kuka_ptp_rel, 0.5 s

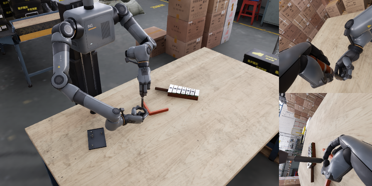R joints 28 39 -42 67 140 -53 12, 548 -76 92, -32 94 9, 82 33 -46, 0, tips 18 40 107, 25 53 108, 6 45 66, -13 42 58. L joints 44 20 -50 104 32 -77 29, 552 -85 220, -1 0 -100, -76 65 0, 21, tips 17 -24 123, 25 -61 124, 6 -63 125, -14 -42 56. Torso joints 703. Base. Camera 1246 -891 991, -53 60 -59, 75 66 -1

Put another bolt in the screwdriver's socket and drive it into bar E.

R: PTP_REL {A1 -0.02, A2 0.06, A3 -0.02, A4 0.16, A5 -0.01, A6 0.09, A7 0.06}
R: GRIP(0.3)
L: PTP_REL {A1 -0.26, A2 0.22, A3 0.07, A4 -0.08, A5 0.02, A6 0.33, A7 -0.28}
L: GRIP(6.7)
